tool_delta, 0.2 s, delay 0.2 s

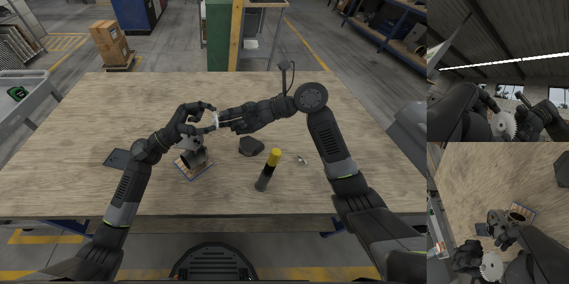R 23 335 357, -97 1 -23, -11 86 50, 68, tips 15 5 124, 24 88 125, 6 88 126, -10 40 66, -21 39 60. L -5 333 354, 100 0 -2, -1 74 -68, 22, tips 15 -21 124, 15 -71 125, 6 -45 63, -10 -43 56, -22 -42 51. Base. Head 0 50. Camera 1411, 0 78 63, 100 0 0

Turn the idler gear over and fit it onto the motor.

R500500511499500500499t500500500i500500500m500501500r500500500l500500500 L500500500500500500485t502480495i502516496m500500500r499501500l501501501 B500500500
